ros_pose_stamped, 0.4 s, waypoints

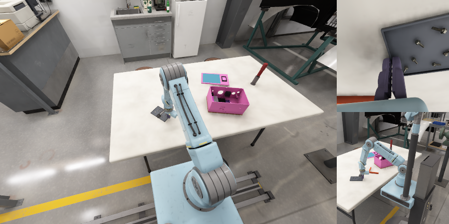R 585 16 775, 0 -1 -100, 78 62 0, 3. Base. Camera 13 165 1563, 61 -16 -78, -25 -97 0
pose: {position: {x: 0.5852, y: 0.0156, z: 0.7755}, orientation: {x: 0.434, y: 0.901, z: -0.002, w: 0.002}}
gripper: {position: 0.0027}
base: {forward: 0.0000, left: 0.0000, turn_left: 0.000}

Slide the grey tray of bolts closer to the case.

pose: {position: {x: 0.5836, y: 0.0137, z: 0.7745}, orientation: {x: 0.434, y: 0.901, z: -0.001, w: 0.003}}
gripper: {position: 0.0000}
base: {forward: 0.0000, left: -0.0002, turn_left: 0.000}
